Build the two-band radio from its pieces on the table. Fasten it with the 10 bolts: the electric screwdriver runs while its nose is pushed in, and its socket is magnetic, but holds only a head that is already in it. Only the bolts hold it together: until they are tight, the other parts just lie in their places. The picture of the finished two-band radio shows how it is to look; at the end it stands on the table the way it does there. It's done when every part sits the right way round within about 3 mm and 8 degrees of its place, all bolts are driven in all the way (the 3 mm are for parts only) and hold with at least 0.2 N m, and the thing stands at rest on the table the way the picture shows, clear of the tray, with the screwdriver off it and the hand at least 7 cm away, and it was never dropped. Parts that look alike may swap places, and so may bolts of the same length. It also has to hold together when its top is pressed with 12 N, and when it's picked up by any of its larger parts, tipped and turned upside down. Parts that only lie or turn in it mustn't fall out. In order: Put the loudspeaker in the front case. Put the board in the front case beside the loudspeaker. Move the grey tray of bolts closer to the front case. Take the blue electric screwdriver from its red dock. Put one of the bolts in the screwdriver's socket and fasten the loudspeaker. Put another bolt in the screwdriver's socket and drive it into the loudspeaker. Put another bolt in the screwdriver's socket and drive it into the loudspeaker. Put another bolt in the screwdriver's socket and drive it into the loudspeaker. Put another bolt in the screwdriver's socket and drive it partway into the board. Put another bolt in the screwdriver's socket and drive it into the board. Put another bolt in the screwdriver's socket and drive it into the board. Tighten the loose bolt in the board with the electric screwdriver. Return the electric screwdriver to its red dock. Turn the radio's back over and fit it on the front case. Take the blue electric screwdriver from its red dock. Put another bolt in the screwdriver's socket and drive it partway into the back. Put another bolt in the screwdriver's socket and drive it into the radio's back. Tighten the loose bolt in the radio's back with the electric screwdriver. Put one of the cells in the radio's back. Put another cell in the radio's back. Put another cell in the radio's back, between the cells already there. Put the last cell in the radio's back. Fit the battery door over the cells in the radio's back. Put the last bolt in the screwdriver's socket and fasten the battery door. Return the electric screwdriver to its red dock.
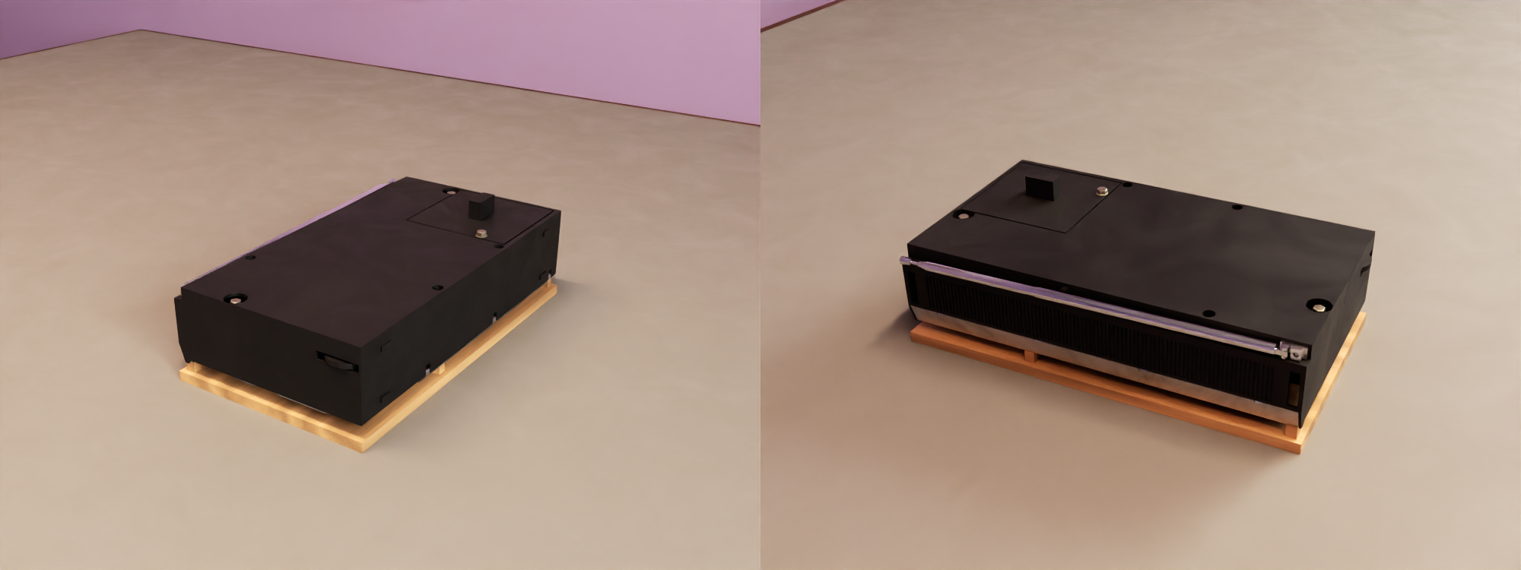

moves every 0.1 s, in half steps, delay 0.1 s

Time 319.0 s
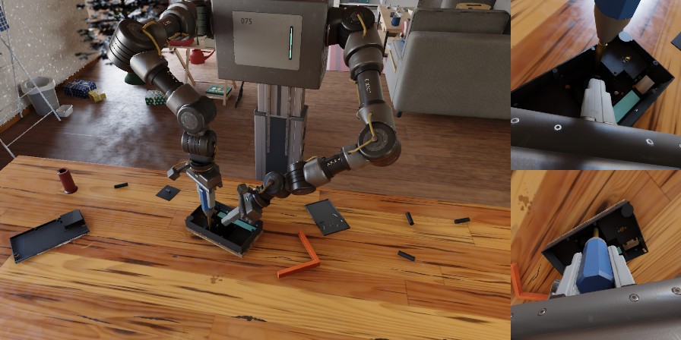C538 R458686449500600500433500574034e419577476 L468711452422561488485500599000e577637451

R500476500
R500464500
R501462502
R501474502
Re504486499
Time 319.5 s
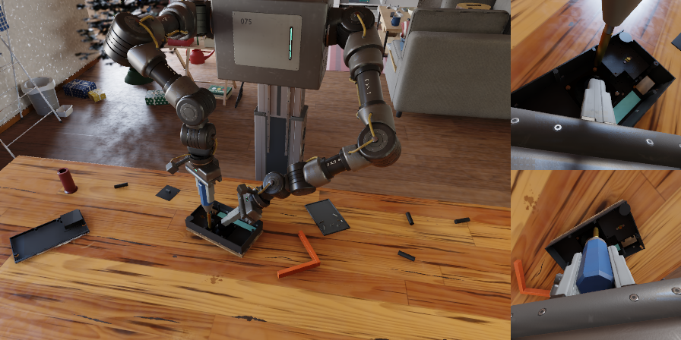C538 R458679449500600500433500575034e418572477 L468711451422561488485500599000e577637451

hold
hold
R500500500
hold
hold
